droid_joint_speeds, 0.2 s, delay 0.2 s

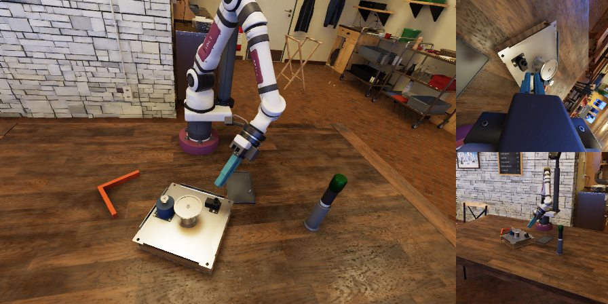R joints -29 25 122 -71 56 21, 363 31 899, 31 -53 -79, 50 -61 61, 6. Camera 755 -66 1329, -75 20 -62, 17 98 11

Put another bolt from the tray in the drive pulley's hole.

[0.48, -0.17, -0.12, 0.54, -0.30, 0.53, 1.00]
